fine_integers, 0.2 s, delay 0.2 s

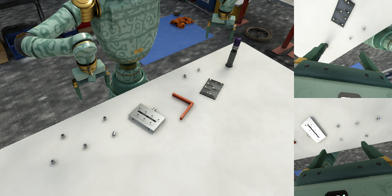R 424 -379 290, 0 0 -100, 0 -100 0, 110. L 401 360 266, 0 0 -100, -77 -64 0, 110. Base. Camera 1048 -539 911, -56 37 -74, 55 83 0
42394,-37917,28983,31414,-2,-2,11000,40062,35977,26648,-28422,13308,-4,11000,0,0,0

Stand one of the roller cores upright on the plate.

42384,-37916,28945,31413,2,8,11000,39940,35912,26469,-28514,13199,85,7000,3,0,0
